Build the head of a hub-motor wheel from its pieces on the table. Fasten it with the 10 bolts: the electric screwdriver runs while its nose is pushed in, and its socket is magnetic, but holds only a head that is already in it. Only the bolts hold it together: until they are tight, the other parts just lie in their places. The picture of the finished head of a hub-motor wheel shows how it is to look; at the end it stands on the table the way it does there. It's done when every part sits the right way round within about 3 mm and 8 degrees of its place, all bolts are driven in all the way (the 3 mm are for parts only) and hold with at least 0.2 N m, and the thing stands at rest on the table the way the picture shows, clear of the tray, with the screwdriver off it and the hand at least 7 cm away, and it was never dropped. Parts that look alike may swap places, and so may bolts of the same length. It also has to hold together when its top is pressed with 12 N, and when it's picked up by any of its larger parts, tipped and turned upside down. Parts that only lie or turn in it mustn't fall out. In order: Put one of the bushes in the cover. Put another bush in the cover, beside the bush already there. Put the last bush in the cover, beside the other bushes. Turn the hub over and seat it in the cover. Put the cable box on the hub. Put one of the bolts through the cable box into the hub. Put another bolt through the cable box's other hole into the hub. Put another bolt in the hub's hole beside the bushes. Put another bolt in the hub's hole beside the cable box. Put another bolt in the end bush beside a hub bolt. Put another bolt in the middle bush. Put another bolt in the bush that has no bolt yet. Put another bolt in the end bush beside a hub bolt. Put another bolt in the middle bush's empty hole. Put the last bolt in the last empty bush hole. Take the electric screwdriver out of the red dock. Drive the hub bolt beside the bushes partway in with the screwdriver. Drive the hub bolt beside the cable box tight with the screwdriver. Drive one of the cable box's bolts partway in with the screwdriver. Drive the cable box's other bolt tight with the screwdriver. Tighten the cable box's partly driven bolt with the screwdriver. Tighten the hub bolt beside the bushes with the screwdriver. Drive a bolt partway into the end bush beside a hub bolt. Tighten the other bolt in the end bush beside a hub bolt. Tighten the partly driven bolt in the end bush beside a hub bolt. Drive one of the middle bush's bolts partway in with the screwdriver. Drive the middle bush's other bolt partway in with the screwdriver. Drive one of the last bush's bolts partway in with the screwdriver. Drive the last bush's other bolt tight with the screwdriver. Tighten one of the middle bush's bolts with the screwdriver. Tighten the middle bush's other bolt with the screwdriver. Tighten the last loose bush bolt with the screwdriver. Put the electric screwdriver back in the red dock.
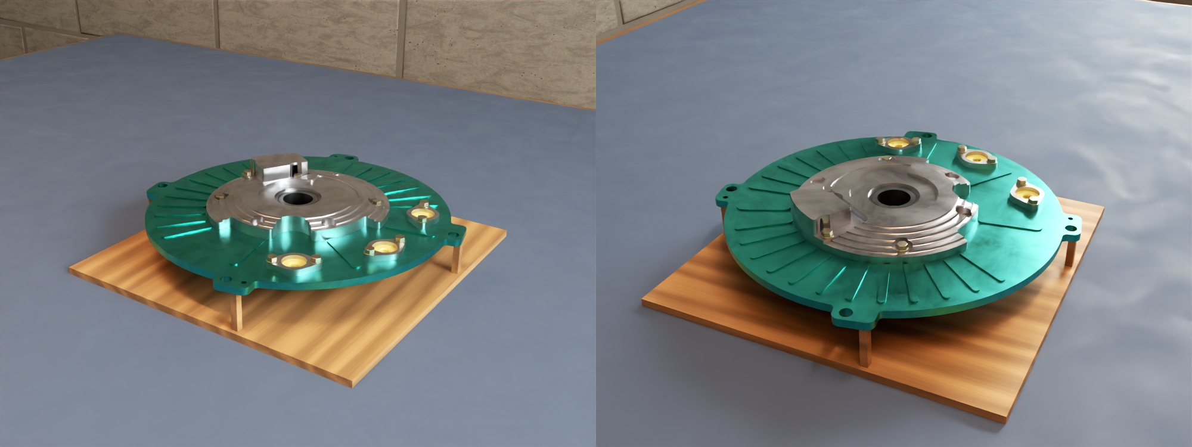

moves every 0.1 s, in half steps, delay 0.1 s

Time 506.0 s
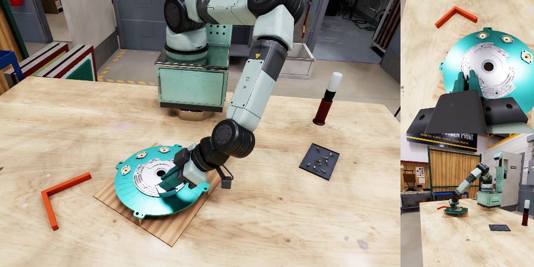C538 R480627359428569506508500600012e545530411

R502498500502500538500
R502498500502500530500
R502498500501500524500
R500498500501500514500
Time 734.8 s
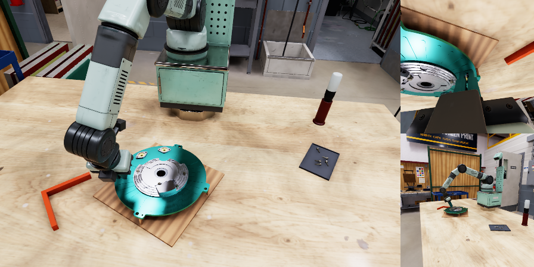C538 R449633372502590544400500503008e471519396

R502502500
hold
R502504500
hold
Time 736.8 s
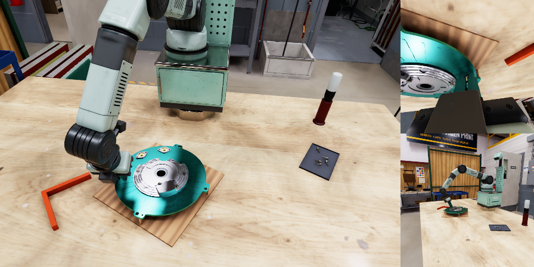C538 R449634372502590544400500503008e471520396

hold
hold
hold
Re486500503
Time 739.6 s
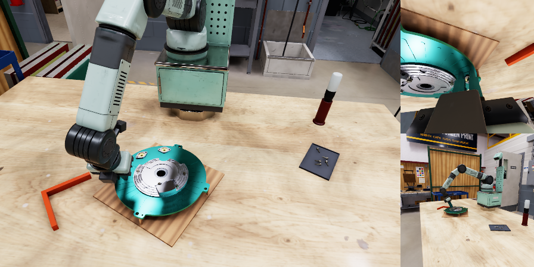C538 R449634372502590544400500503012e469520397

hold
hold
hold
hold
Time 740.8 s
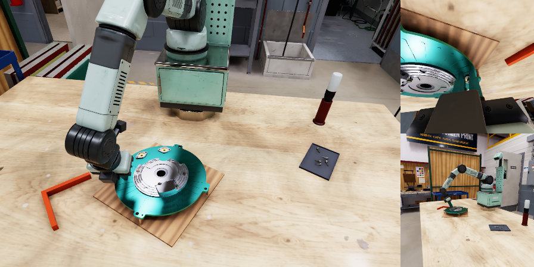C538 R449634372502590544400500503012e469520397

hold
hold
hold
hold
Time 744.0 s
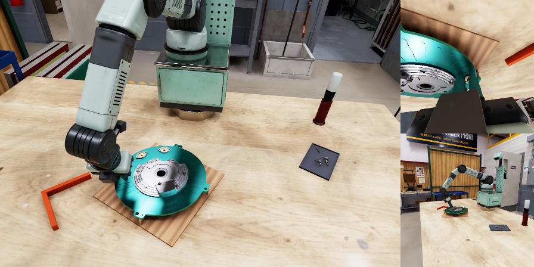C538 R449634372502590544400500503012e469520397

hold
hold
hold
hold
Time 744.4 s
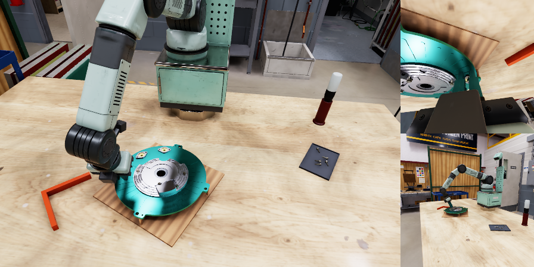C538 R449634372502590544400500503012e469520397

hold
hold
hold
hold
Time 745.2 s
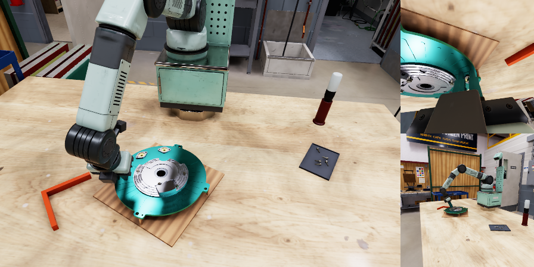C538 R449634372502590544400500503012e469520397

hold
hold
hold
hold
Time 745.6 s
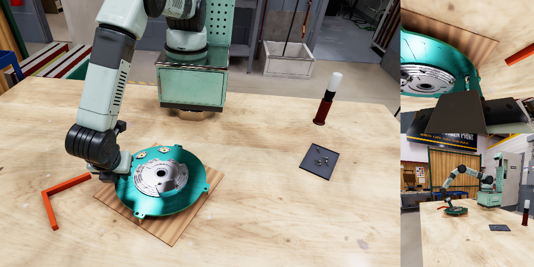C538 R449634372502590544400500503012e469520397

hold
hold
hold
hold
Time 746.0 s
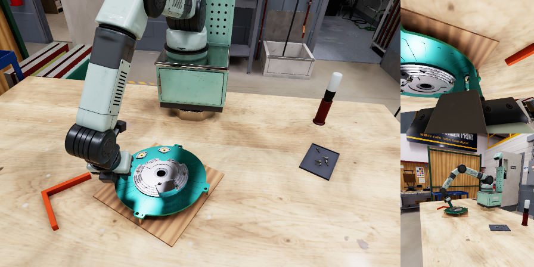C538 R449634372502590544400500503012e469520397

hold
hold
hold
hold
hold
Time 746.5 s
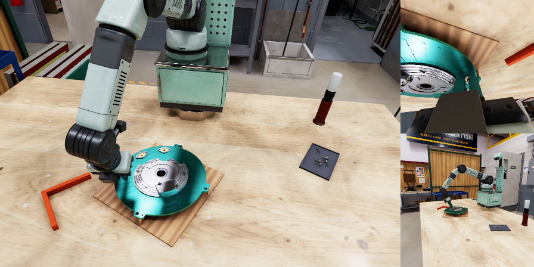C538 R449634372502590544400500503012e469520397

hold
hold
hold
hold
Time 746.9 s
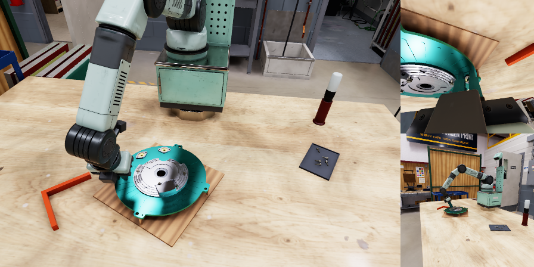C538 R449634372502590544400500503012e469520397

hold
hold
hold
hold
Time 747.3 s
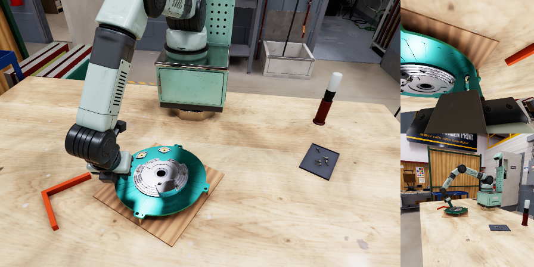C538 R449634372502590544400500503012e469520397

hold
hold
hold
hold
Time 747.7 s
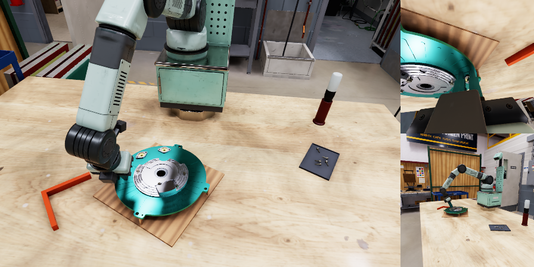C538 R449634372502590544400500503012e469520397

hold
hold
hold
hold
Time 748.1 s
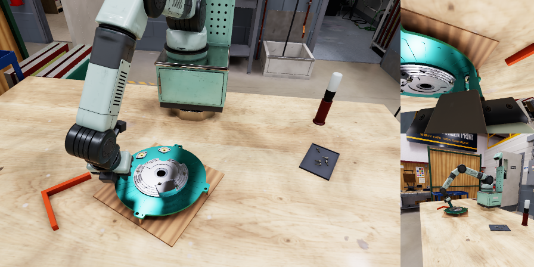C538 R449634372502590544400500503012e469520397

hold
hold
hold
hold
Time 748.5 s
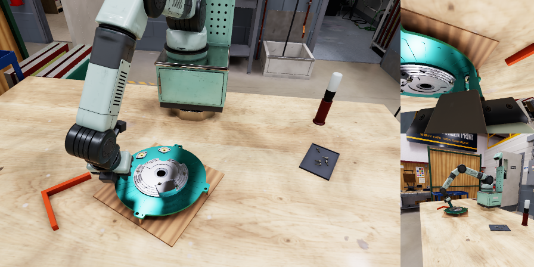C538 R449634372502590544400500503012e469520397

hold
hold
hold
hold
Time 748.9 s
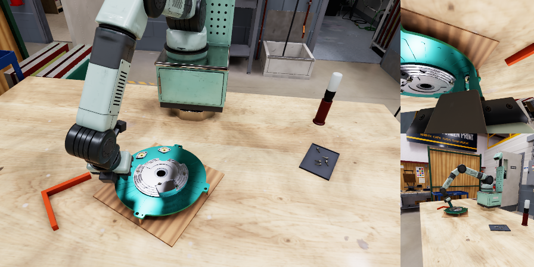C538 R449634372502590544400500503012e469520397

hold
hold
hold
hold
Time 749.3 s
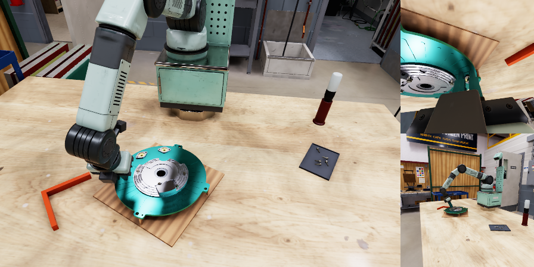C538 R449634372502590544400500503012e469520397

hold
hold
hold
hold
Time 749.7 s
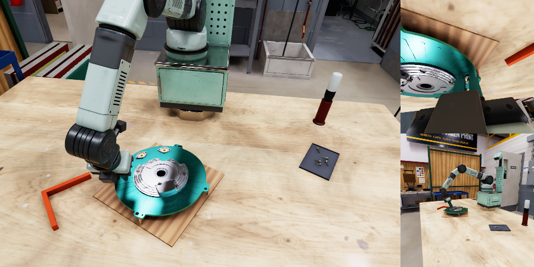C538 R449634372502590544400500503012e469520397

hold
hold
hold
hold
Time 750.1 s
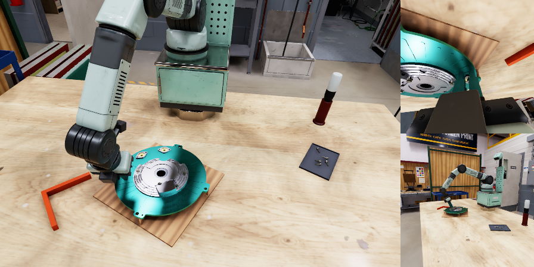C538 R449634372502590544400500503012e469520397

hold
hold
hold
hold
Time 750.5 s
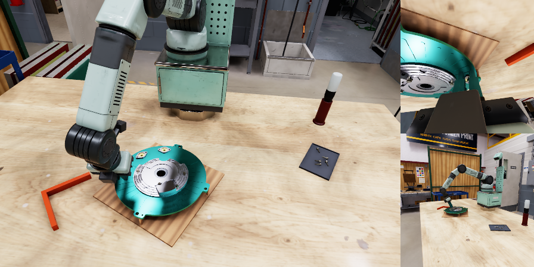C538 R449634372502590544400500503012e469520397

hold
hold
hold
hold
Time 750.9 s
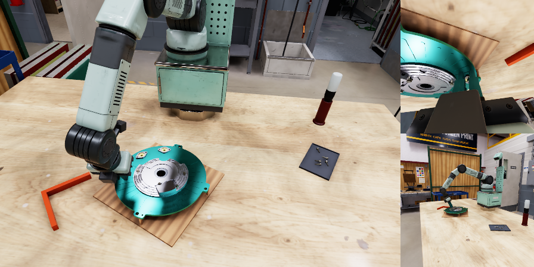C538 R449634372502590544400500503012e469520397

hold
hold
hold
hold
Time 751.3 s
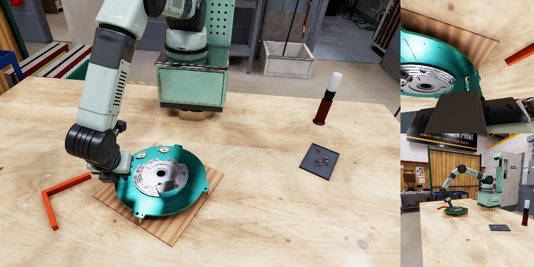C538 R449634372502590544400500503012e469520397

hold
hold
hold
hold
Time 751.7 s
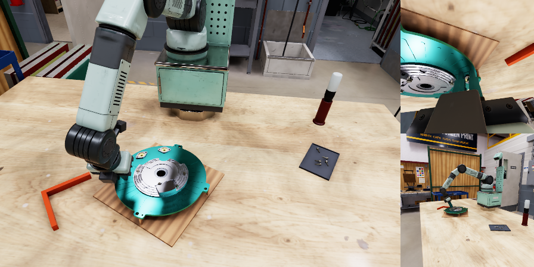C538 R449634372502590544400500503012e469520397

hold
hold
hold
hold
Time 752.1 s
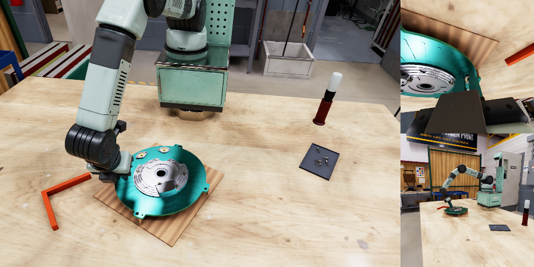C538 R449634372502590544400500503012e469520397

hold
hold
hold
hold
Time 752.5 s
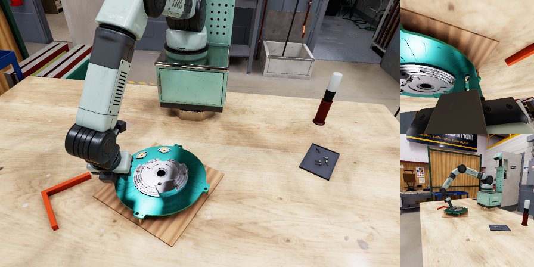C538 R449634372502590544400500503012e469520397

hold
R500494502
R500480502
R500456500
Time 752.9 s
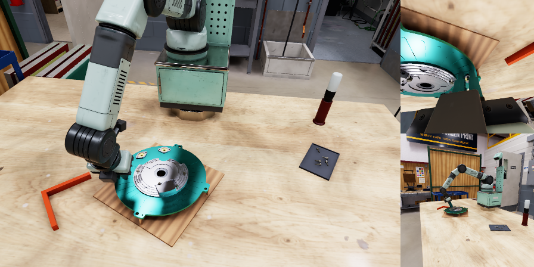C538 R449633372502590544400500503012e469520397

R502432500
R500412500
R498398498
R498394500
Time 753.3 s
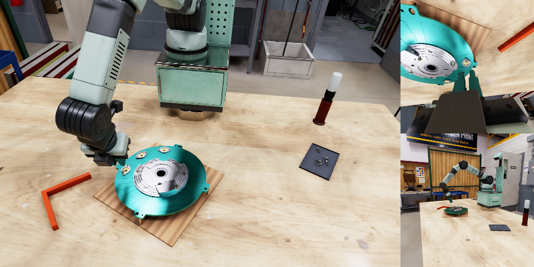C538 R449616372502590543400500503012e470510401

R500392502
R502400502
R502412502
R500420500
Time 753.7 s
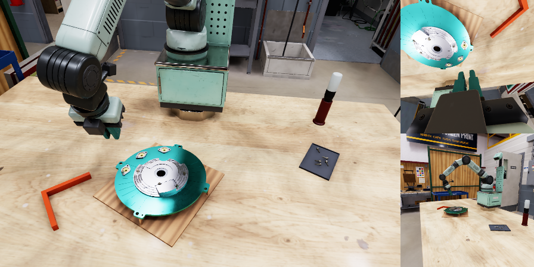C538 R449594372502590543400500503012e473496409

R500432500
R498446500
R498456500
R498468498
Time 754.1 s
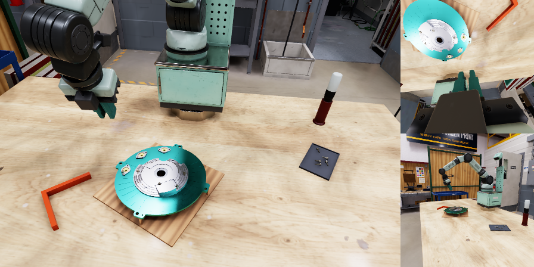C538 R449580372502590544400500503012e474490414

R500480498
R500488500
hold
hold
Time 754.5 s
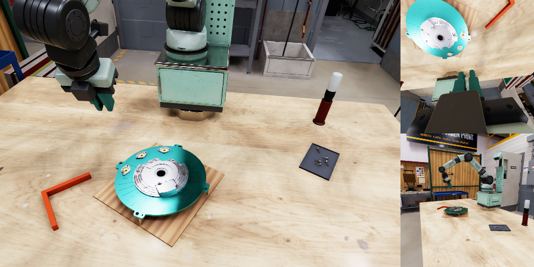C538 R449575372502590544400500503012e474488416

hold
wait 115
R500498500
R502486500
R510478499500500502528
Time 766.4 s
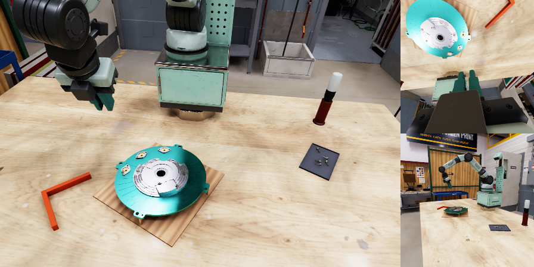C538 R449575372502590544400500504012e474488416

R536490498496498506500
R564508500493498512500
R584524501489498517500
R592534501489498517500
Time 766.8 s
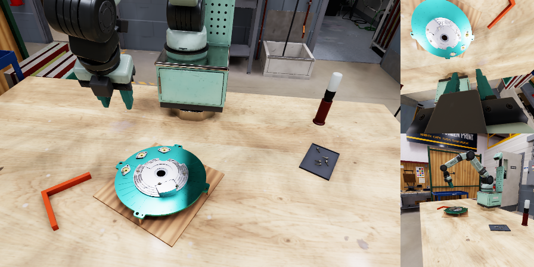C538 R459574372495591540400493503040e479485418

R592538501487498517500
R594538504485498517500
R597540506485498515500
R591540507485498513500
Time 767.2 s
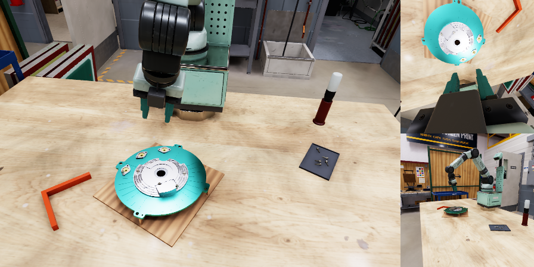C538 R480583372482593531402480502040e493481421

R591542507483498511500
R597542506483498511500
R596542504483498509500
R599542506480496505500
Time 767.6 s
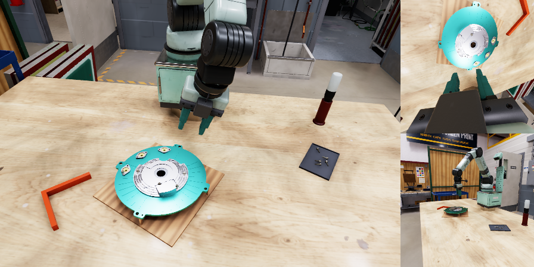C538 R500592373473594519404472504040e506482422

R595538508480496503500
R595538510480496503500
R595540510480496501500
R595540510480496499500
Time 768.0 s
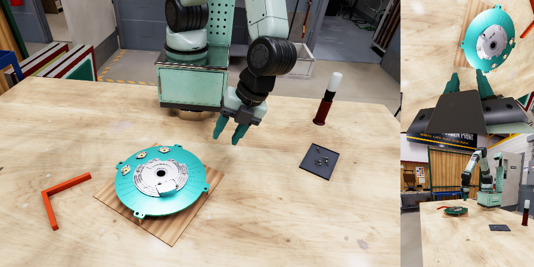C538 R521601375469595504405469505040e520484425

R597540512482496497500
R599538514482496495500
R601538516482496493500
R599536516484496493500
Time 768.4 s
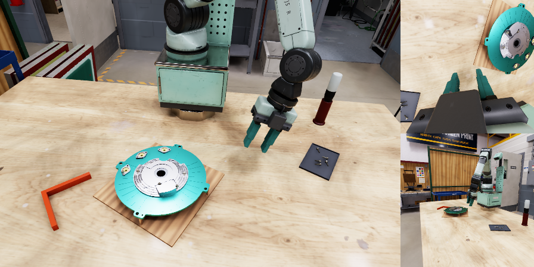C538 R542610377471595489404472507040e535489429

R599538520485494491500
R598538524485494491500
R596536526485494489500
R596534528487496489500
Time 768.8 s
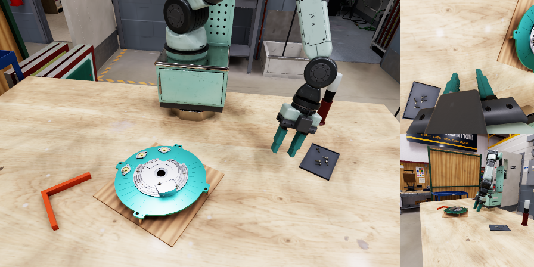C538 R563618382477595477403478506040e548496436

R598534530489496489500
R594530530491494488500
R596530534491494487500
R590528533493496486500
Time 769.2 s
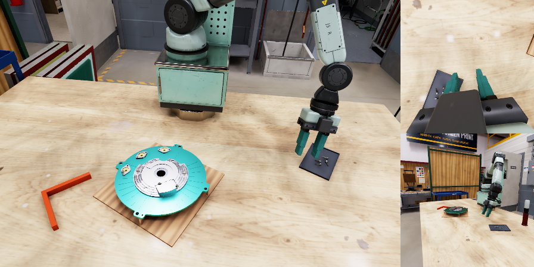C538 R585625388487594469401487504040e560504444

R584528533493494488500
R576526532495494488500
R564524524495496490500
R553524519496498492500
